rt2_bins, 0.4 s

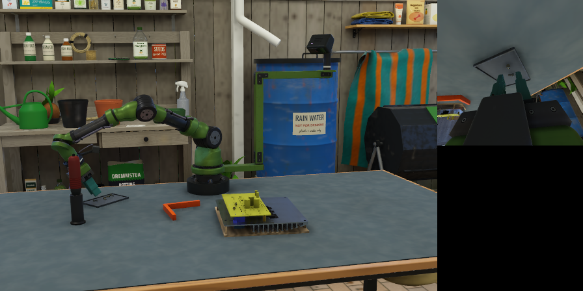R 72 -435 44, -22 45 -87, -90 -44 0, 25. Camera 1863 -316 510, -97 19 -17, 19 98 -1

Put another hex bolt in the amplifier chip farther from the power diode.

0 128 128 126 129 128 127 187
